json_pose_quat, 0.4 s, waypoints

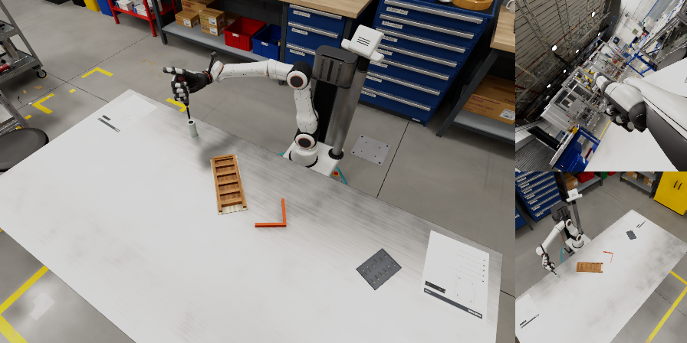R 443 -468 1099, 86 50 8, 49 -87 10, 0, tips 91 136 113, 31 62 98, 7 58 94, -16 56 86, -41 63 97. Base. Camera 1155 350 1847, -53 -32 -78, -52 86 0
{"arm": {"position": [0.443, -0.468, 1.099], "rotation": [0.154, -0.648, -0.207, -0.717], "gripper": 0.000, "thumb": [0.091, 0.136, 0.113], "index": [0.031, 0.062, 0.098], "middle": [0.007, 0.058, 0.094], "ring": [-0.016, 0.056, 0.086], "little": [-0.041, 0.063, 0.097]}, "base": [0.000, 0.000, 0.000]}

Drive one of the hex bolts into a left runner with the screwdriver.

{"arm": {"position": [0.442, -0.468, 1.099], "rotation": [0.156, -0.650, -0.211, -0.713], "thumb": [0.081, 0.140, 0.112], "index": [0.031, 0.063, 0.094], "middle": [0.007, 0.060, 0.090], "ring": [-0.016, 0.057, 0.083], "little": [-0.041, 0.063, 0.096]}}
